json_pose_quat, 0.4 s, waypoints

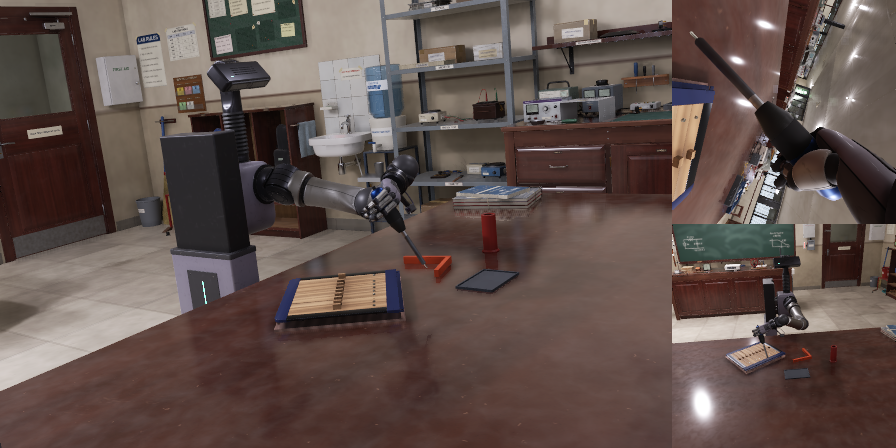R -222 -667 205, -77 39 -51, -55 -81 20, 0, tips 12 50 97, 17 40 99, 4 30 99, -9 39 95. Base. Camera -1496 -1586 526, 76 61 -20, 60 -79 -11
{"arm": {"position": [-0.222, -0.667, 0.205], "rotation": [0.059, -0.814, 0.301, 0.492], "gripper": 0.000, "thumb": [0.012, 0.050, 0.097], "index": [0.017, 0.040, 0.099], "middle": [0.004, 0.030, 0.099], "ring": [-0.009, 0.039, 0.095]}, "base": [0.000, 0.000, 0.000]}

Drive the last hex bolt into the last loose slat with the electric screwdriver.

{"arm": {"position": [-0.262, -0.657, 0.222], "rotation": [0.103, -0.766, 0.183, 0.608], "thumb": [0.021, 0.061, 0.092], "index": [0.017, 0.037, 0.099], "middle": [0.004, 0.028, 0.098], "ring": [-0.009, 0.038, 0.095]}}
